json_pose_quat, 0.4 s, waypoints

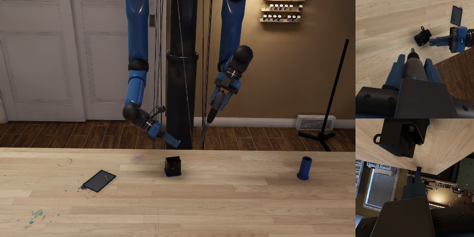R 465 -38 120, 23 82 -52, -93 4 -36, 3. L 441 119 289, 35 -45 -82, -49 -84 25, 38. Base. Camera 1633 -74 877, -88 3 -48, 2 100 3
{"right": {"position": [0.465, -0.038, 0.120], "rotation": [0.445, -0.662, 0.567, 0.205], "gripper": 0.003}, "left": {"position": [0.441, 0.119, 0.289], "rotation": [0.187, 0.930, -0.217, 0.230], "gripper": 0.038}, "base": [0.000, 0.000, 0.000]}

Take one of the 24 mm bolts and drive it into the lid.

{"right": {"position": [0.456, -0.010, 0.110], "rotation": [0.436, -0.610, 0.597, 0.286], "gripper": 0.000}, "left": {"position": [0.434, 0.077, 0.276], "rotation": [0.214, 0.910, -0.271, 0.228], "gripper": 0.000}}
